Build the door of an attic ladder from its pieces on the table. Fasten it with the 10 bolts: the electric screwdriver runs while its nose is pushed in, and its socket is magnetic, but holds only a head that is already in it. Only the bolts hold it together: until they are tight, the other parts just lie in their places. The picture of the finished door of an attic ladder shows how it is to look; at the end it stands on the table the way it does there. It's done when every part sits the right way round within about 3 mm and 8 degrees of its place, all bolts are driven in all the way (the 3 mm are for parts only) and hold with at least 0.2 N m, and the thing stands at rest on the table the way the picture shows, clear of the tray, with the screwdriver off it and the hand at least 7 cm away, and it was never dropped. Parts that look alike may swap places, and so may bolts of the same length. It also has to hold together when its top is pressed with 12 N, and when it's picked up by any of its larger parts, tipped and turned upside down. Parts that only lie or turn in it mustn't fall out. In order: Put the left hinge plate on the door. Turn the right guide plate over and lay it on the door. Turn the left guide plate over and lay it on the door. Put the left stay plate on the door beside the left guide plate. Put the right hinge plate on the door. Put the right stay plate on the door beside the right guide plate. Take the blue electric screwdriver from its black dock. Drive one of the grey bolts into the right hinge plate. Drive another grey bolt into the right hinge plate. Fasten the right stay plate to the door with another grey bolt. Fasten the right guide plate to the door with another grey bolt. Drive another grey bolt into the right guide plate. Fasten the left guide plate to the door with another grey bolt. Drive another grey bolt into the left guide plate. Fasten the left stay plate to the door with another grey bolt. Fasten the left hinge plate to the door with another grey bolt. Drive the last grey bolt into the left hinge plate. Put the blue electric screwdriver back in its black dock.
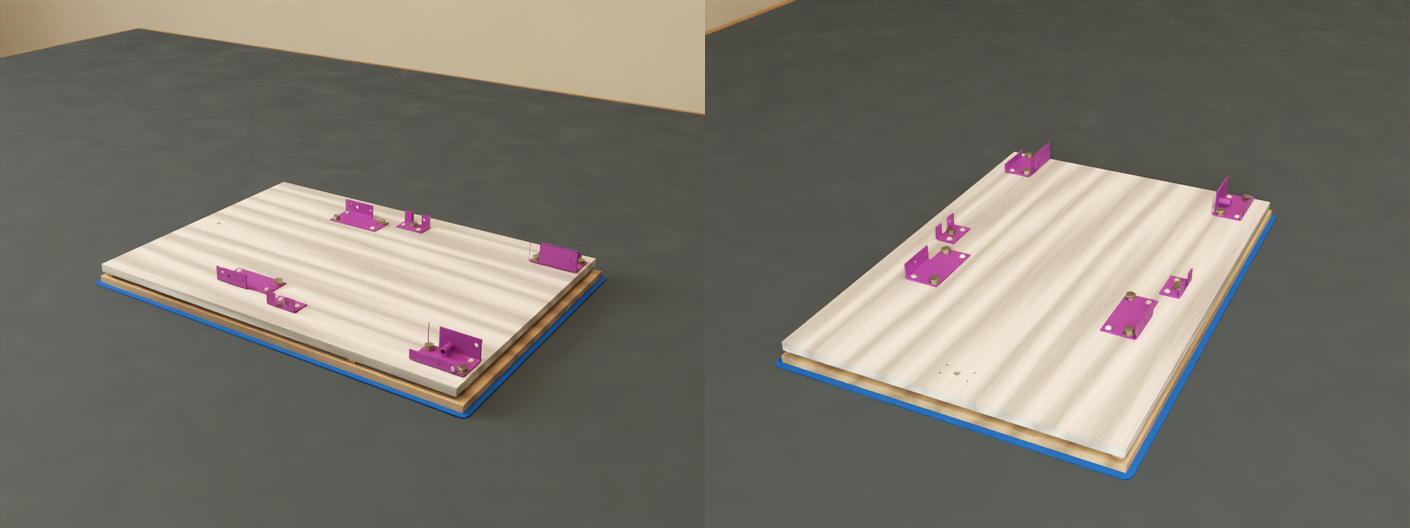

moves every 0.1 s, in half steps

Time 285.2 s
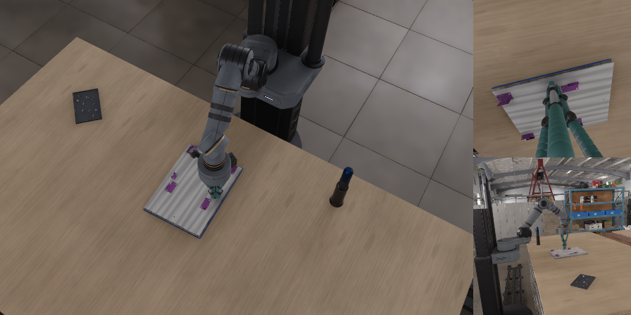C557 R489859444500600499503499400003e504754492

R500504500
hold
hold
hold
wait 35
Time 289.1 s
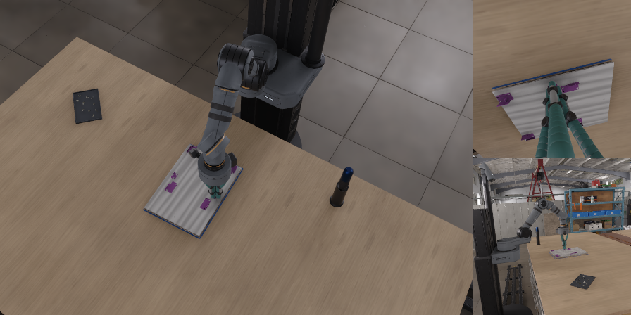C557 R490859444500600499503499400003e504754492

hold
hold
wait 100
R500502500500500500507
hold
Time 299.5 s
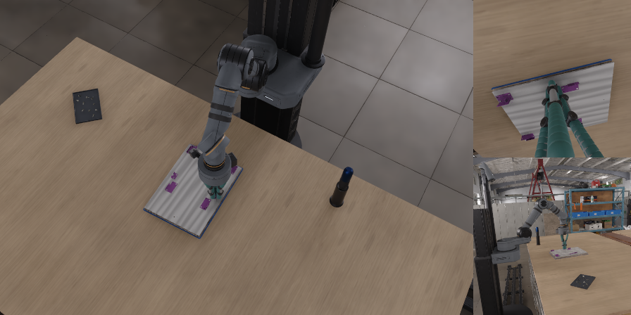C557 R489860444500600499503499400013e504754492

hold
hold
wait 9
R500496500
R500486500e506488498
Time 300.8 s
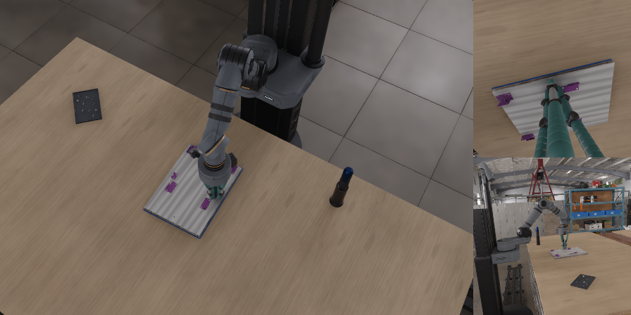C557 R490859444500600499503499400013e504754492

R500470500e506470498
R500456500e503456498
R498448501e500446497
R500442500e500440497
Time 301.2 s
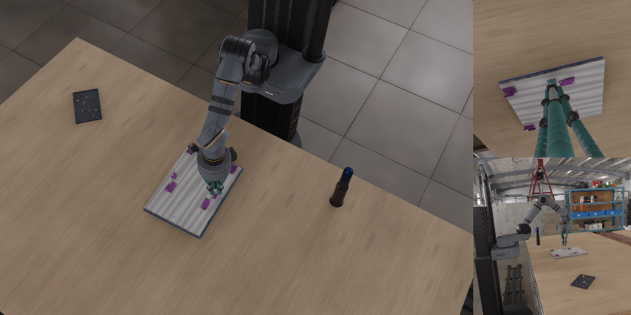C557 R489852444500600499502499400013e505745492

R502440499e499436496
R500444500e498434491
R499454498e499438488
R500464500e498446487
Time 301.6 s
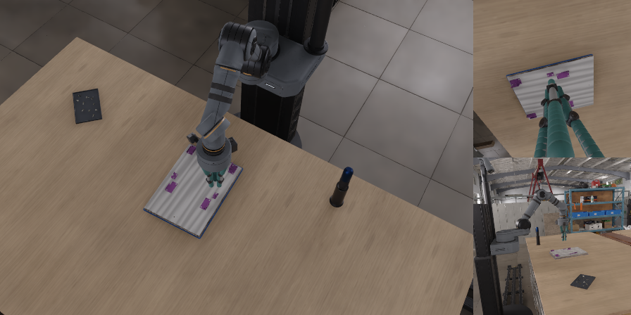C557 R489839444500600499503499400013e505735493

R500478500e499460488
hold
hold
hold
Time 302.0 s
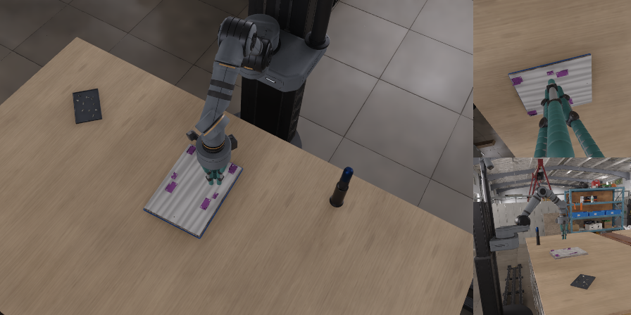C557 R489836444500600499502499400013e505730492

R500498500
hold
hold
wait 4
R504498499500500500540
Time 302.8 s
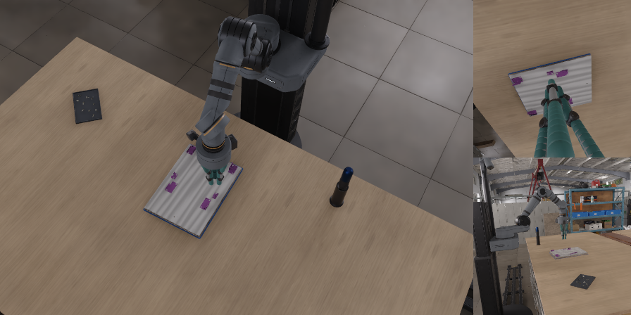C557 R489835444500600499503499400013e505730492

R517492500500502500540
R534484499500506500540
R556474498500510500540
R573468498500514500500
